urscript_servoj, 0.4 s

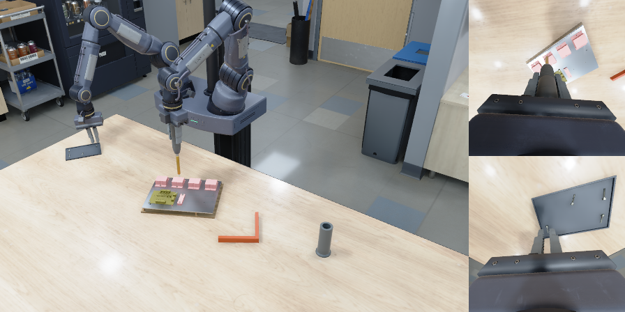R joints 6 47 -13 100 -14 33 131, 450 -287 39, -6 5 -100, 72 -69 -7, 11. L joints 0 24 5 104 -26 55 10, 448 213 216, 2 -1 -100, 18 98 -1, 31. Torso joints 533. Base. Camera 1390 1195 1007, -67 -51 -54, -60 80 -2
servoj([0.1037, 0.8163, -0.2300, 1.7525, -0.2504, 0.5723, 2.2910]) # right
rq_move(230) # right
servoj([-0.0002, 0.4246, 0.0860, 1.8181, -0.4579, 0.9612, 0.1682]) # left
rq_move(183) # left
set_torso([0.533])
set_base([0.000, 0.000, 0.0000])

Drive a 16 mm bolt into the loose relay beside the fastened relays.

servoj([0.1523, 0.8785, -0.2029, 1.6989, -0.2127, 0.5866, 2.2672]) # right
servoj([0.0071, 0.4491, 0.0751, 1.8388, -0.4715, 0.9143, 0.1757]) # left
rq_move(255) # left
